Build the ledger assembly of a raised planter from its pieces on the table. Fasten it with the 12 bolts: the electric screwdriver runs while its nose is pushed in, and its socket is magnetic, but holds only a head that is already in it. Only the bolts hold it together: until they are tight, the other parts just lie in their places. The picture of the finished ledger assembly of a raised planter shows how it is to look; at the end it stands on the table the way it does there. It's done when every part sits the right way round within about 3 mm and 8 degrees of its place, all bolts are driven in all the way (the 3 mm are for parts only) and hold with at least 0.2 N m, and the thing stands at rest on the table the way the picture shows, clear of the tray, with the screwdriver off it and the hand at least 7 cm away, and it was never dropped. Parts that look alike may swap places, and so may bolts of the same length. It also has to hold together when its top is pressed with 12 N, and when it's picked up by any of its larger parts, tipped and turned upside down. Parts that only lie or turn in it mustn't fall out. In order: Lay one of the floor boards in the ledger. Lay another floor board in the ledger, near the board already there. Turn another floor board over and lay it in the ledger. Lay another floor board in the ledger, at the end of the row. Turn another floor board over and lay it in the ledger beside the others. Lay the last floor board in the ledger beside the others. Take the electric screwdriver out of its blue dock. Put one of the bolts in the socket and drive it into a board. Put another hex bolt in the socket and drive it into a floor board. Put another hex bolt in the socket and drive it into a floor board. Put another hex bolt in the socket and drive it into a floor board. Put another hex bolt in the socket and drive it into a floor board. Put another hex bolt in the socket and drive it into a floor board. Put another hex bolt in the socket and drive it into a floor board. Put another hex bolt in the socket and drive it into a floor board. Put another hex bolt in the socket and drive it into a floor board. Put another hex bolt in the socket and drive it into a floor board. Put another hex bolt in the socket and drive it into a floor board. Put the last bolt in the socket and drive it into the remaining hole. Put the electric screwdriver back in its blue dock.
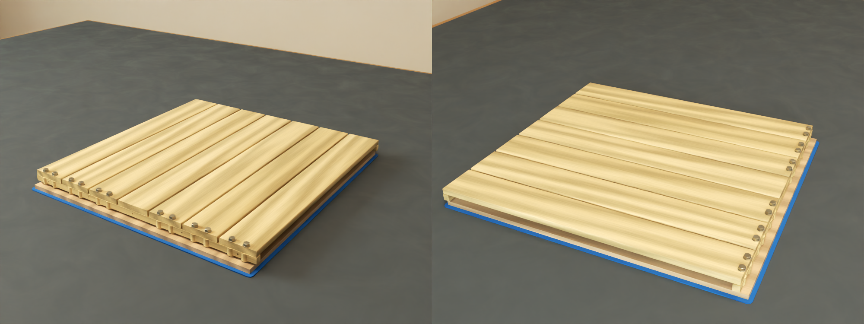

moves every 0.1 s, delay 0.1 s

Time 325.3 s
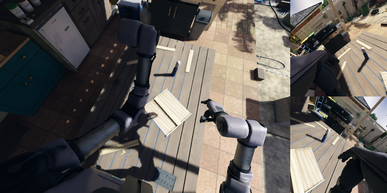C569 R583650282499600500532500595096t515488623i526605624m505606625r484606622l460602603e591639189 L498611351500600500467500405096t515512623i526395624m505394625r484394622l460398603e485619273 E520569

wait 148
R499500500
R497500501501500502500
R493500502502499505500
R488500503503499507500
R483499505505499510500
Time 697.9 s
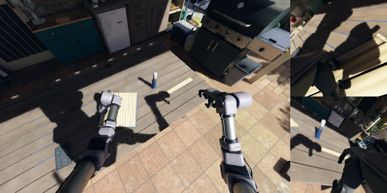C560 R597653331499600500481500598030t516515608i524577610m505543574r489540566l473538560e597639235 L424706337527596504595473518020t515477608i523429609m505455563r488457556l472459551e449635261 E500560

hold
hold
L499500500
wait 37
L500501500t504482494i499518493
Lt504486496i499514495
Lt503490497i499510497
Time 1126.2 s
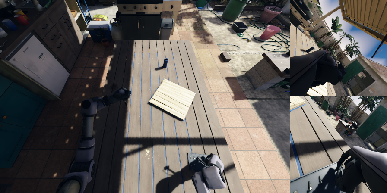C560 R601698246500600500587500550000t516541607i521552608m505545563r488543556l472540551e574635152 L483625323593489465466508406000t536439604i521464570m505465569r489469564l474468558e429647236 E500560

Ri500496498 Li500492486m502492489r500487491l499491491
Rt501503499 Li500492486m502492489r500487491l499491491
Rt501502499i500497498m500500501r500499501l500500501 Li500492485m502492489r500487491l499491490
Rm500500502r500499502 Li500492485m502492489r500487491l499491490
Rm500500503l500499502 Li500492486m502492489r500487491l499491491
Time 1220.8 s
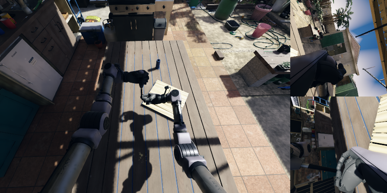C560 R496653331410480461458565563000t516539607i521553609m505544567r488541559l473539553e550640251 L505606335551460423415489449000t535438603i521464570m505465569r489469564l474468558e451608279 E500560

Ri500504500m500500503r500499503l500499502 Li499492486m502492489r500487491l500491491
Rt500497501i501504501m500500505r500499504l500499504 Li499492486m502492489r500487491l500491491
Rm500500506r500499505l500499505 Li499492486m502492489r500487491l500491491
R501501501t499498501i500502501r500500504 Li499492486m502492489r500487491l500491491
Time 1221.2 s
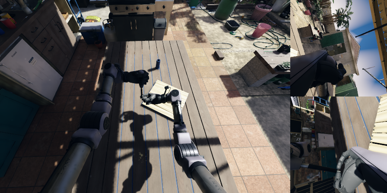C560 R496653331410480461458566563000t516536608i522558609m505543570r489540562l473538556e550640251 L505606335551460423415489449000t535438603i521464570m505465569r489469564l474468558e451608279 E500560

R504502501t499497500i500503500m500500503l500500503 Li499492486m502492489r500487491l500491491
R510504502t500497500 Li499492486m502492489r500487491l500491491
R523506501r500500501 Li499492486m502492489r500487491l500491491
R534508501501500499500 Li499492486m502492489r500487491l500491491
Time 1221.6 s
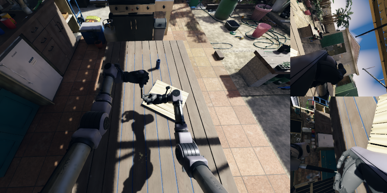C560 R499654331410480461458565563005t515533608i522561609m505543574r489540565l473538559e551640251 L505605335551460423415489449000t535438603i521464570m505465569r489469564l474468558e451608279 E500560

R537509504504499495500 Li499492486m502492489r500487491l500491491
R534509508508497492500 L501502501501499500500i499492486m502492489r500487491l500491491
R525509511510495490500 L503509503504493501500i499492486m502492489r500487491l500491491
R516507512511495488500 L505516504506488503500i499492486m502492489r500487491l500491491
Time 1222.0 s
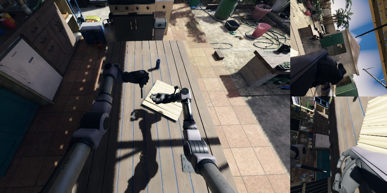C560 R514659333410491457462564567006t516532608i522561609m505543574r489540566l473538559e561638254 L505606335552461424416489447000t535438603i521464570m505465569r489469564l474468558e451608279 E500560

R511507511512495487500 L504521503507485503500i499492486m502492489r500487491l500491491
R509507512512495487500 L504522504508484503500i499492486m502492489r500487491l500491491
R508507512512495487500 L505523505508484503500i499492486m502492489r500487491l500491491
R508506512512495487500 L506523505507483503500i499492486m502492489r500487491l500491491
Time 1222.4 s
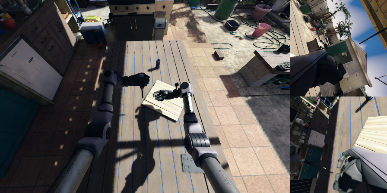C560 R519663338414516451468557575006t516532608i522561609m505543574r489540566l473538559e562632261 L508616337570472434430493429000t535438603i521464570m505465569r489469564l474468558e450621271 E500560

R507506511512495488500 L506522504507483503500i499492486m502492489r500487491l500491491
R507507511512495488500 L506523503507484503500i499492486m502492489r500487491l500491491
R507506511512496488500 L506523503507484503500i499492486m502492489r500487491l500491491
R508506512512495487500 L507525503508484503500i499492486m502492489r500487491l500491491
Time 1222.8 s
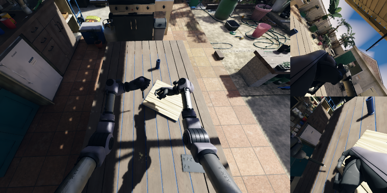C560 R523667343423540450471549583006t516532608i522561609m505543574r489540566l473538559e560628266 L511627340585481451450499414000t535438603i521464570m505465569r489469564l474468558e452631262 E500560

R508507511512495487500 L506529502507485503500i499492486m502492489r500487491l500491491
R507507512512495488500 L505532503506487502500i499492486m502492489r500487491l500491491
R507507511512495488500 L503532502503492501500i499492486m502492489r500487492l500491491
R507507511512496487500 L501527501501497501500i499492486m502492489r500487492l500491491
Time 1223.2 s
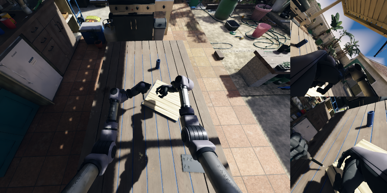C560 R527671349439565455473537589006t516532608i522561609m505543574r489540566l473538559e556624269 L514642342594488468469507405000t535438603i521464570m505465569r489469564l474468558e454638254 E500560

R507507511512496487500 L500515501i499492486m502492489r500487491l500491491
R506507510512495488500 Li499492486m502492488r500487491l500491491
R507508510512495487500 Li499492486m502492488r500487491l500491491
R507508509511495487500 Li499492486m502492488r500487491l500491491
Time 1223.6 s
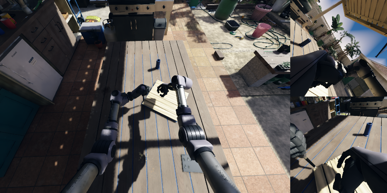C560 R531675353453580463473526593006t516532608i522561609m505543574r489540566l473538559e554624268 L514646342594488469469507405000t535438603i521464570m505465569r489469564l474468558e454638254 E500560

R506508509512495488500 Li499492486m502492489r500487491l500491491
R506508509512495488500 Li499492486m502492489r500487491l500491491
R507508509512496487500 Li499492486m502492489r500487492l500491491
R508508510512496487500 Li499492486m502492489r500487492l500491491
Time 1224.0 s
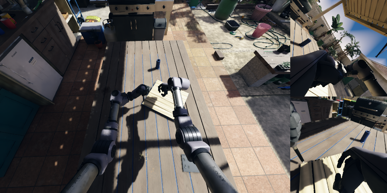C560 R535679358475594478470514594006t516532608i522561609m505543574r489540566l473538559e549626266 L514646342594488469469507405000t535438603i521464570m505465569r489469564l474468558e454638254 E500560

R507509510512495488500 Li499492486m502492489r500487492l500491491
R507509510512495488500 Li499492486m502492489r500487491l500491491
R506508509512495488500 Li499492486m502492489r500487491l500491491
R505507508510496489500 Li499492486m502492489r500487491l500491491
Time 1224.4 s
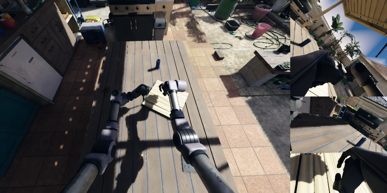C560 R539683363491599492465504594006t516532608i522561609m505543574r489540566l473538559e547627265 L514646342594488469469507405000t535438603i521464570m505465569r489469564l474468558e454638254 E500560

R503505504506498494500 Li499492486m502492489r500487491l500491491
Li499492486m502492489r500487491l500491491
Li499492486m502492489r500487491l500491491
Li499492486m502492489r500487492l500491491
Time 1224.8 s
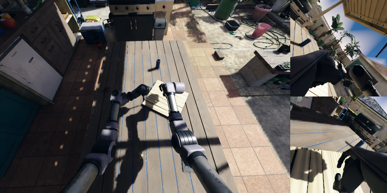C560 R540685364499600499462500593006t516532608i522561609m505543574r489540566l473538559e546629263 L514646342594488469469507405000t535438603i521464570m505465569r489469564l474468558e454638254 E500560

Li499492486m502492489r500487492l500491491
Li499492486m502492489r500487492l500491491
Li499492486m502492489r500487491l500491491
Li499492486m502492489r500487491l500491491
Li499492486m502492489r500487491l500491491
Li499492486m502492489r500487491l500491491
Li499492486m502492489r500487491l500491491
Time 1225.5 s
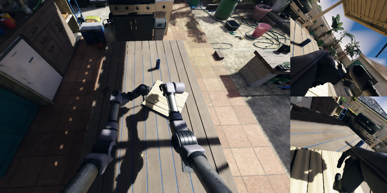C560 R540685364499600499462500593006t516532608i522561609m505543574r489540566l473538559e546629263 L514646342594488469469507405000t535438603i521464570m505465569r489469564l474468558e454638254 E500560

Li499492486m502492489r500487491l500491491
Li499492487m502492489r500487492l500491491
Li499492487m502492489r500487492l500491491
R500500501 Li499492486m502492489r500487492l500491491
Li499492486m502492489r500487491l500491491
Li499492486m502492489r500487491l500491491
Li499492486m502492489r500487491l500491491
Li499492486m502492489r500487491l500491491
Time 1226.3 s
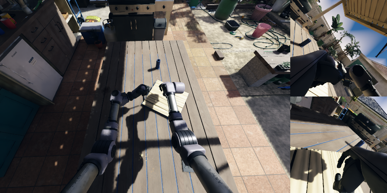C560 R540685365499600499462500593006t516532608i522561609m505543574r489540566l473538559e546629263 L514646342594488469469507405000t535438603i521464570m505465569r489469564l474468558e454638254 E500560

Li499492486m502492489r500487491l500491491
Li499492486m502492489r500487491l500491491
Li499492486m502492489r500487492l500491491
Li499492486m502492489r500487492l500491491
Li499492486m502492489r500487492l500491491
Li499492486m502492489r500487491l500491491
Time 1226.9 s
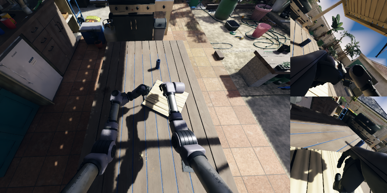C560 R540685365499600499462500593006t516532608i522561609m505543574r489540566l473538559e546629263 L514646342594488469469507405000t535438603i521464570m505465569r489469564l474468558e454638254 E500560

Li499492486m502492489r500487491l500491491
Li499492486m502492489r500487491l500491491
Li499492486m502492489r500487491l500491491
Li499492486m502492489r500487491l500491491
Li499492486m502492489r500487491l500491491
Li499492486m502492489r500487492l500491491
Li499492486m502492489r500487492l500491491
Li499492486m502492489r500487492l500491491
Li499492486m502492489r500487491l500491491
Li499492486m502492489r500487491l500491491
Li499492486m502492489r501487491l500491491
Li499492486m502492489r500487491l500491491
Li499492486m502492489r500487491l500491491
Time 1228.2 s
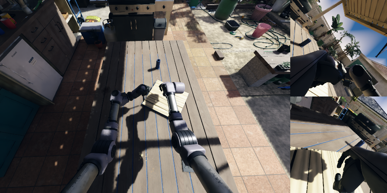C560 R540685365499600499462500593006t516532608i522561609m505543574r489540566l473538559e546629263 L514646342594488469469507405000t535438603i521464570m505465569r489469564l474468558e454638254 E500560

Li499492486m502492489r500487491l500491491
Li499492486m502492489r500487492l500491491
Li499492486m502492489r500487492l500491491
Li499492486m502492489r500487492l500491491
Li499492486m502492489r500487491l500491491
L498501501i499492486m502492489r501487491l500491491
L496504501i499492486m502492489r501487491l500491491
L496506501i499492486m502492489r501487491l500491491
L498506500i499492486m502492489r501487491l500491491
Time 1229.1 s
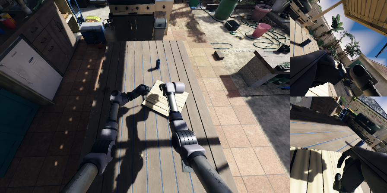C560 R540685365499600499462500593006t516532608i522561609m505543574r489540566l473538559e546629263 L513647342594489469469507405000t535438603i521464570m505465569r489469564l474468558e453637255 E500560

L500504500i499492486m502492489r501487491l500491491
L500502500i499492486m502492489r500487492l500491491
Li499492486m502492489r500487492l500491491
L500499500500500501500i499492486m502492489r500487492l500491491
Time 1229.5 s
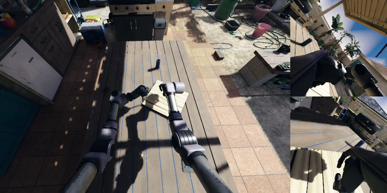C560 R540685365499600499462500593006t516532608i522561609m505543574r489540566l473538559e546629263 L512649342594488469469507405000t535438603i521464570m505465569r489469564l474468558e453637255 E500560

Li499492486m502492489r501487491l500491491
Li499492486m502492489r501487491l500491491
Li499492486m502492489r501487491l500491491
Li499492486m502492489r501487491l500491491
Li499492486m502492489r501487491l500491491
Li499492486m502492489r501487491l500491491
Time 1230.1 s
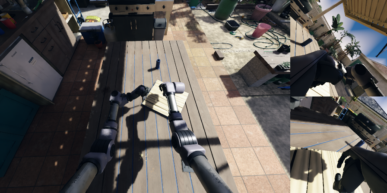C560 R540685365499600499462500593006t516532608i522561609m505543574r489540566l473538559e546629263 L512649342594489469469507405000t535438603i521464570m505465569r489469564l474468558e453637255 E500560

Li499492486m502492489r501487492l500491491
Li499492486m502492490r500487492l500491491
Li499492486m502492490r500487492l500491491
Li499492486m502492489r501487491l500491491
Li499492486m502492489r501487491l500491491
Li499492486m502492489r501487491l500491491
Li499492486m502492489r501487491l500491491
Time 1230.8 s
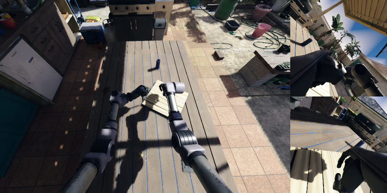C560 R540685365499600499462500593006t516532608i522561609m505543574r489540566l473538559e546629263 L512649342594489469469507405000t535438603i521464570m505465569r489469564l474468558e453637255 E500560

Li499492486m502492489r501487491l500491491
Li499492486m502492489r501487491l500491491
Li499492486m502492489r501487491l500491491
Li499492486m502492489r501487491l500491491
L500500500i499492486m502492489r501487492l500491491
Li499492486m502492489r501487492l500491491
Li499492486m502492489r501487492l500491491
Li499492486m502492489r501487491l500491491
Li499492486m502492489r501487491l500491491
Li499492486m502492489r501488491l500491491
Li499492486m502492489r501487491l500491491
Li499492486m502492489r501487491l500491491
Li499492486m502492489r501487492l500491491
Li499492486m502492489r501487492l500491491
Li499492486m502492489r501487491l500491491
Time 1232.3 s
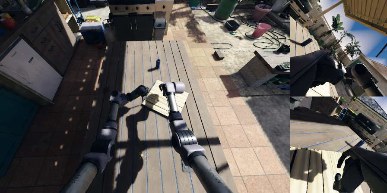C560 R540685365499600499462500593006t516532608i522561609m505543574r489540566l473538559e546629263 L512649342594489469469507405000t535438603i521464570m505465569r489469564l474468558e453637255 E500560

Li499492486m502492489r501487491l500491491
Li499492486m502492489r501487491l500491491
Li499492486m502492489r501487491l500491491
Li499492486m502492489r501487491l500491491
Li499492486m502492489r501487491l500491491
Li499492486m502492489r501487491l500491491
Li499492486m502492489r501487492l500491491
Li499492486m502492489r501487492l500491491
R500501500 L500501501i499492486m502492489r501487492l500491491
R500503500 L500503501i499492486m502492489r501487491l500491491e500503501
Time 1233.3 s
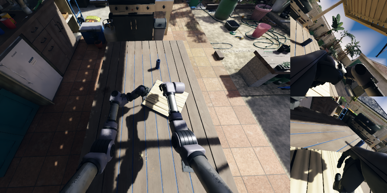C560 R540685365499600499462500593006t516532608i522561609m505543574r489540566l473538559e546629263 L513649342594489469469507405000t535438603i521464570m505465569r489468564l474468558e453637255 E500560

R500505500 L500505500i499492486m502492489r501487491l500491491
R500505500e499506500 L500504500i499492486m502492489r501488491l500491491e500506500
R500498500e500499500 L500500500i499492486m502492489r501487491l500491491e500499500
Li499492486m502492489r501487491l500491491
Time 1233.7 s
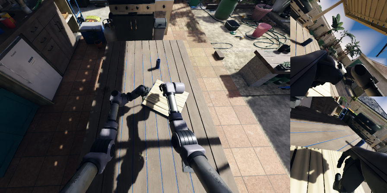C560 R534683371499600499463500593006t516532608i522561609m505543574r489540566l473538559e540626270 L506646348594489469469507405000t535438603i521464570m505465569r489469564l474468558e447635262 E500560

Li499492486m502492488r501487491l500491491
Li499492486m502492488r501487491l500491491
Li499492486m502492488r501487492l500491491
Li499492486m502492489r501487492l500491491
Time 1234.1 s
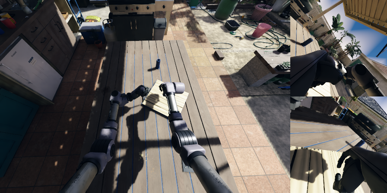C560 R534682371499600499463500593006t516532608i522561609m505543574r489540566l473538559e540626270 L506647348594489469469507405000t535438603i521464570m505465569r489469564l474468558e447634262 E500560

Li499492486m502492489r501487492l500491491
Li499492486m502492489r501487491l500491491
Li499492486m502492489r501487491l500491491
Li499492486m502492489r501487491l500491491
Li499492486m502492489r501487491l500491491
Li499492486m502492489r501487491l500491491
Li499492486m502492489r501487491l500491491
Li499492486m502492489r501487492l500491491
Li499492486m502492489r501487492l500491491
Li499492486m502492489r501487492l500491491
Li499492486m502492489r501487491l500491491
Li499492486m502492489r501487491l500491491
Li499492486m502492489r501487491l500491491
L500499499i499492486m502492489r501487491l500491491
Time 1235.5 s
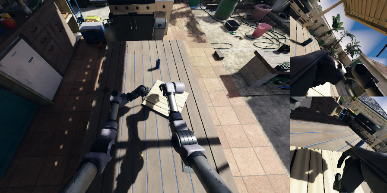C560 R534682371499600499463500593006t516532608i522561609m505543574r489540566l473538559e540626270 L506647348594489469469507405000t535438603i521464570m505465569r489469564l474468558e447635262 E500560

L501499498i499492486m502492489r501487491l500491491
L501500498i499492486m502492489r501487492l500491491
Li499492486m502492489r501487492l500491491
Li499492486m502492489r501487492l500491491
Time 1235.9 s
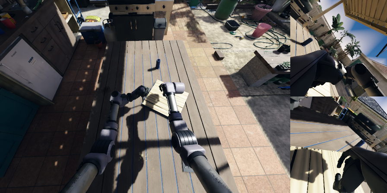C560 R534682371499600499463500593006t516532608i522561609m505543574r489540566l473538559e540626270 L506647347594489469469507405000t535438603i521464570m505465569r489469564l474468558e447635261 E500560

L499499500i499492486m502492489r501487491l500491491
L498500501i499492486m502492489r501487491l500491491
Li499492486m502492489r501487491l500491491
L500500502i499492486m502492489r501487491l500491491
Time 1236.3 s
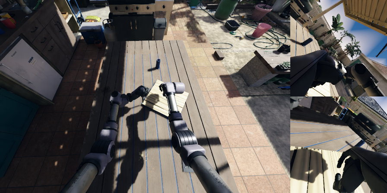C560 R534682371499600499463500593006t516532608i522561609m505543574r489540566l473538559e540626270 L506647347594489469469507405000t535438603i521464570m505465569r489469564l474468558e447635261 E500560

L501501502i499492486m502492489r501487491l500491491
L501501502i499492486m502492489r501487492l500491491
Li499492486m502492489r501487492l500491491
L501500500i499492486m502492489r501487492l500491491
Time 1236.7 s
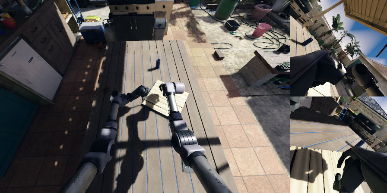C560 R534682371499600499463500593006t516532608i522561609m505543574r489540566l473538559e540626270 L506647348594489469469507405000t535438603i521464570m505465569r489469564l474468558e447634262 E500560

L501500499i499492486m502492489r501487491l500491491
Li499492486m502492489r501487491l500491491
L500500500i499492486m502492489r501487491l500491491
Li499492486m502492489r501487491l500491491
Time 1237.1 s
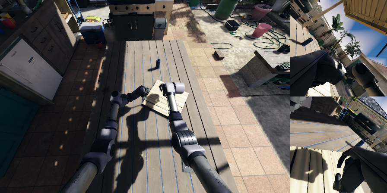C560 R534682371499600499463500593006t516532608i522561609m505543574r489540566l473538559e540626270 L506648348594489469469507405000t535438603i521464570m505465569r489469564l474468558e447634262 E500560

Li499492486m502492489r501487491l500491491
Li499492486m502492489r501487492l500491491
Li499492486m502492489r501487492l500491491
Li499492486m502492489r501487492l500491491
Li499492486m502492489r501487491l500491491
Li499492486m502492489r501487491l500491491
Li499492486m502492489r501487491l500491491
R500501500 L500500500i499492486m502492489r501487491l500491491
L500501500i499492486m502492489r501487491l500491491
Li499492486m502492489r501487492l500491491
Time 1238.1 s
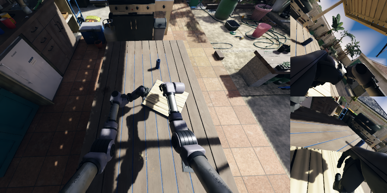C560 R534682371499600500463500593006t516532608i522561609m505543574r489540566l473538559e540626270 L506648348594489469469507405000t535438603i521464570m505465569r489469564l474468558e447634262 E500560

Li499492486m502492489r501487492l500491491
Li499492486m502492489r501487492l500491491
Li499492486m502492489r501487491l500491491
Li499492486m502492489r501487491l500491491
R500500501 Li499492486m502492489r501487491l500491491
Li499492486m502492489r501487491l500491491
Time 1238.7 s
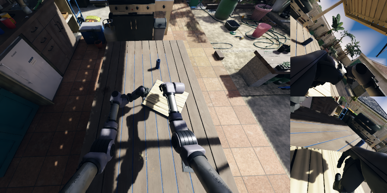C560 R534683371499600499463500593006t516532608i522561609m505543574r489540566l473538559e540626270 L506648348594489469469507405000t535438603i521464570m505465569r489469564l474468558e447634262 E500560

Li499492486m502492489r501487491l500491491
Li499492486m502492489r501487492l500491491
Li499492486m502492489r501487492l500491491
Li499492486m502492489r501487492l500491491
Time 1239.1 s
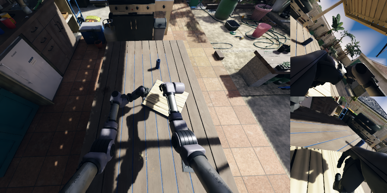C560 R534683371499600499463500593006t516532608i522561609m505543574r489540566l473538559e540626270 L506648348594489469469507405000t535438603i521464570m505465569r489469564l474468558e447634262 E500560

Li499492486m502492489r501487491l500491491
Li499492486m502492489r501487491l500491491
Li499492486m502492489r501487491l500491491
R500500500 L500500501i499492486m502492489r501487491l500491491
L501500502i499492486m502492489r501487491l500491491
Li499492486m502492489r501487492l500491491
L500499502i499492486m502492489r501487492l500491491
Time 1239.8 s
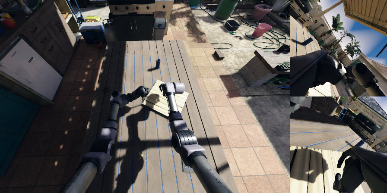C560 R534683371499600499463500593006t516532608i522561609m505543574r489540566l473538559e540626270 L507648348594489469469507405000t535438603i521464570m505465569r489469564l474468558e447634262 E500560

L500499502i499492486m502492489r501487492l500491491
Li499492486m502492489r501487491l500491491
L501500501i499492486m502492489r501487491l500491491
L501500501i499492486m502492489r501487491l500491491
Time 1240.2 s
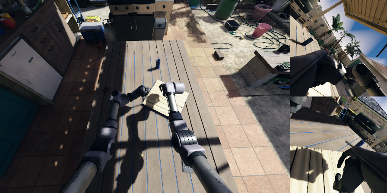C560 R534683371499600499463500593006t516532608i522561609m505543574r489540566l473538559e540626270 L507648349594489469469507405000t535438603i521464570m505465569r489469564l474468558e447633263 E500560

Li499492486m502492489r501487491l500491491
Li499492486m502492489r501487492l500491491
Li499492486m502492489r501487492l500491491
Li499492486m502492489r501487492l500491491
Li499492486m502492489r501487491l500491491
Li499492486m502492489r501487491l500491491
Li499492486m502492489r501487491l500491491
Li499492486m502492490r501487491l500491491
Li499492486m502492490r501487491l500491491
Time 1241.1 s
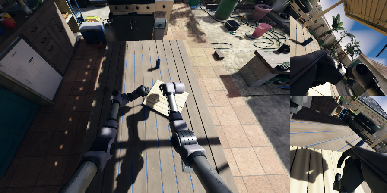C560 R534683371499600499463500593006t516532608i522561609m505543574r489540566l473538559e540626270 L507648349594489469469507405000t535438603i521464570m505465569r489468564l474468558e447633263 E500560

Li499492486m502492490r501487492l500491491
Li499492486m502492489r501487492l500491491
Li499492486m502492489r501487491l500491491
L500500500i499492486m502492489r501487491l500491491
R500502500e500504500 L500502500i499492486m502492489r501487491l500491491e500504500
R500504500 L500504500i499492486m502492489r501487491l500491491
R500505500e500506500 L500504500i499492486m502492489r501487491l500491491e500506500
